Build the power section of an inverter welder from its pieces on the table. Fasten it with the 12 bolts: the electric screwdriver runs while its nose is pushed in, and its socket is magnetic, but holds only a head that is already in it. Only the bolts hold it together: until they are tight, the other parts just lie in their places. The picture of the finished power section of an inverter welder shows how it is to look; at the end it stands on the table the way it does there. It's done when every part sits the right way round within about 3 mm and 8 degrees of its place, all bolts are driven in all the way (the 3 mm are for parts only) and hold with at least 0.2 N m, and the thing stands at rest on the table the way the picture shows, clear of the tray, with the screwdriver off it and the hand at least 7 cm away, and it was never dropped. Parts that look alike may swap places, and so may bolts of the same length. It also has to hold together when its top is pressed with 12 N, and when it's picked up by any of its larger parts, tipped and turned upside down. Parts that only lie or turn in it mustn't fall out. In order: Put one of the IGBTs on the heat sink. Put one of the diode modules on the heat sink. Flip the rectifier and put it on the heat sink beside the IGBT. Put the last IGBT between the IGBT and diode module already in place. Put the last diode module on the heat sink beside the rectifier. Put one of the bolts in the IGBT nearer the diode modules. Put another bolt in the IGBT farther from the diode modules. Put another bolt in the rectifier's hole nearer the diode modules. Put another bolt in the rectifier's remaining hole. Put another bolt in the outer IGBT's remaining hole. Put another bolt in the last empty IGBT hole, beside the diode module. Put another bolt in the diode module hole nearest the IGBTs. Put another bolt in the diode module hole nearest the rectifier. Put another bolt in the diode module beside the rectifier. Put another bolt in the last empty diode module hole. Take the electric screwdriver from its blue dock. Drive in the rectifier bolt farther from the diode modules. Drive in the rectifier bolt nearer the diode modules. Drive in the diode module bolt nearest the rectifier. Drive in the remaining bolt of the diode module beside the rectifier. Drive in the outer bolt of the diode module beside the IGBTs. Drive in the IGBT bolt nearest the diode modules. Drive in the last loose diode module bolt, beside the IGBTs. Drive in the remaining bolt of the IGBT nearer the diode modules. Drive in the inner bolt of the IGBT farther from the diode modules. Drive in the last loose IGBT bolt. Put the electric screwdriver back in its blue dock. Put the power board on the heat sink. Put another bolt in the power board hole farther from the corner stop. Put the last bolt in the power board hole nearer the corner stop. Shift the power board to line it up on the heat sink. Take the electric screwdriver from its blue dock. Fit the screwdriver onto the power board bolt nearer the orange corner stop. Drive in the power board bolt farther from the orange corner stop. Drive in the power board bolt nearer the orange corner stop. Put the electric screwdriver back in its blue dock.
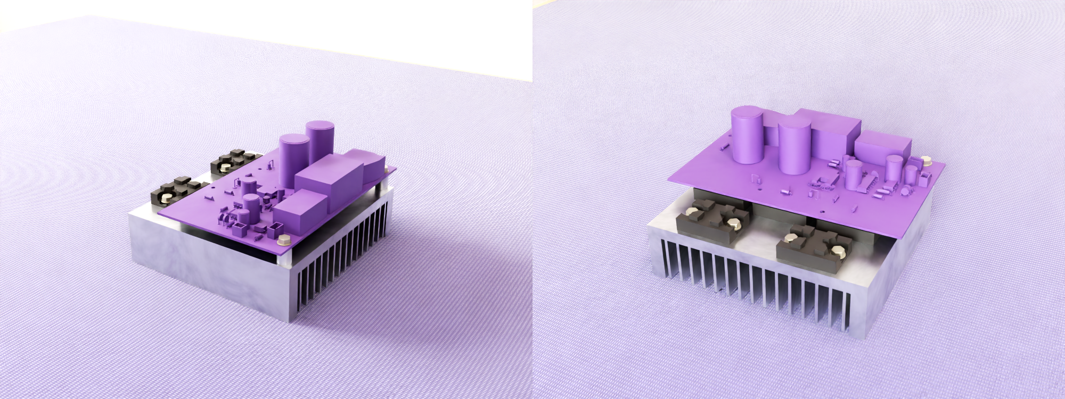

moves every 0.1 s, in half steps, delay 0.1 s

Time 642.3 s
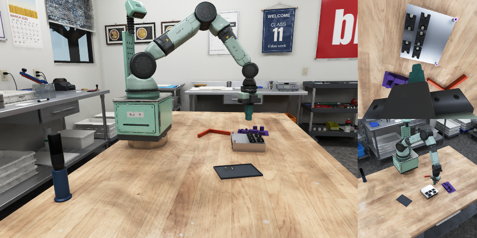C512 R581562528500600500403500475000e529442542

R519480527500480500535
R531490546500466500500
R540500562500454500500
R548510576500444500500
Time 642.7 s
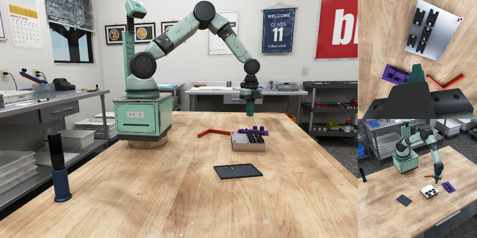C512 R584558533500600500408500461000e528441544

R553518584500438500500
R556526588500434500500
R555530585500436500500
R550536577500442500500
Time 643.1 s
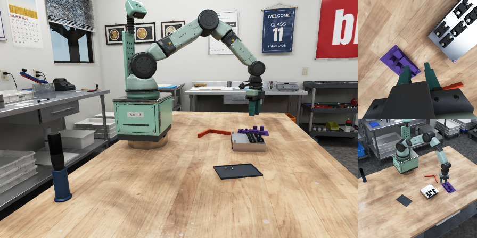C512 R595562550500600500432500426035e533450548

R543540569500450500500
R536542558501458498500
R527536541501472498500
R515526522501484498500
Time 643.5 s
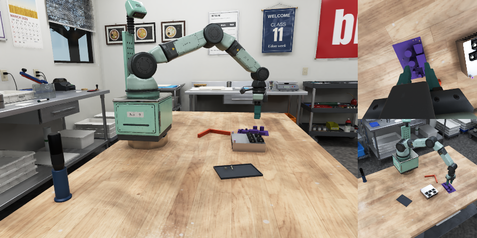C512 R604569564500600500463499407035e538464552

R507516511
R503508502
hold
hold
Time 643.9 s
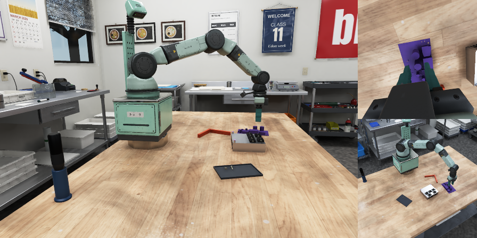C512 R606573567500600500470500405035e540469553

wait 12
R499502502
R495508504
R490516506
R487524506
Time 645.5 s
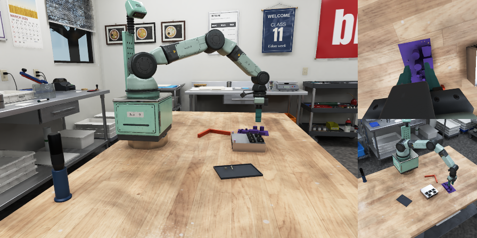C512 R606573567500600500470500405035e540469554

R485530505
R491532504
R495530501
R499524502
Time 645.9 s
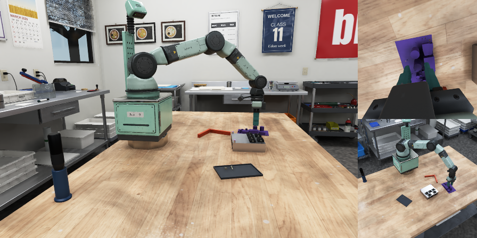C512 R603579568500600500470500405035e540471555

R499518502
R500512500
R500506500
hold
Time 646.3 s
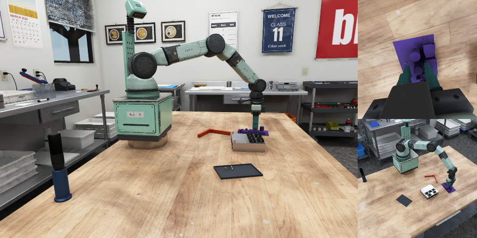C512 R603583569500600500470500405035e540474555

R500500500500500500465
hold
hold
hold
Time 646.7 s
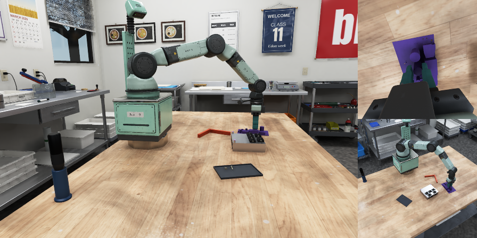C512 R603584569500600500470500405021e540474555

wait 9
R500498500
R500492500
R500480500
R500468500
